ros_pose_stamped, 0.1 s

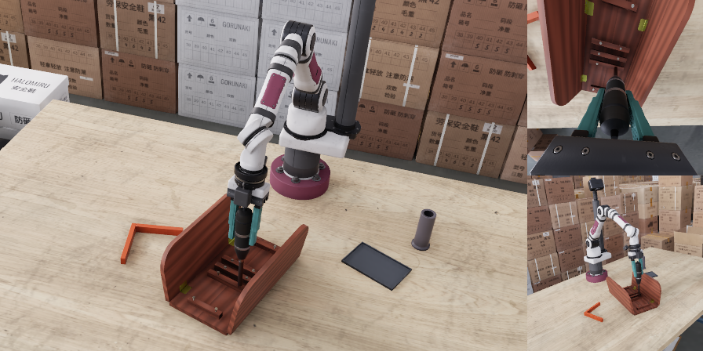R 479 -42 180, 14 -2 -99, 14 99 0, 37. Camera 1606 226 1195, -79 -16 -59, -25 97 7
pose: {position: {x: 0.4787, y: -0.0416, z: 0.1803}, orientation: {x: 0.069, y: 0.995, z: -0.005, w: 0.068}}
gripper: {position: 0.0374}

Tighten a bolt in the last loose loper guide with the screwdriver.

pose: {position: {x: 0.4787, y: -0.0416, z: 0.1773}, orientation: {x: 0.070, y: 0.995, z: -0.005, w: 0.068}}
gripper: {position: 0.0276}
